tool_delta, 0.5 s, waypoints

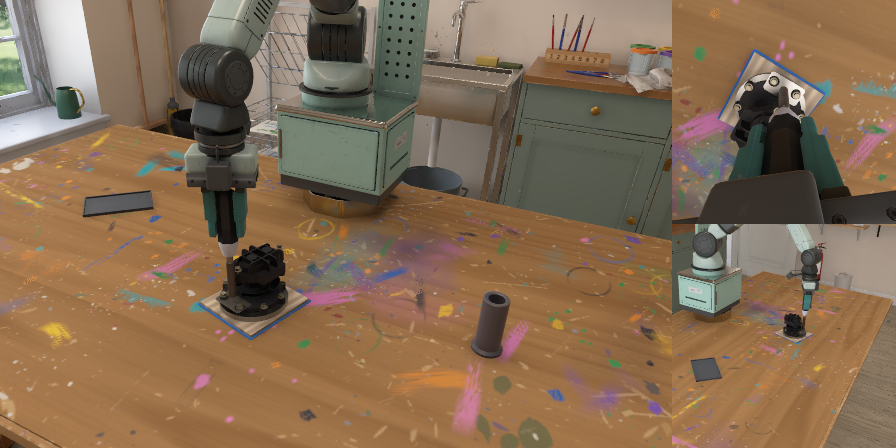R -150 377 695, 0 100 -1, -100 0 -3, 30. Camera 545, 2 47 88, 100 -3 0

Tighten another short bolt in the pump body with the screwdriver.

R487517499500500487470
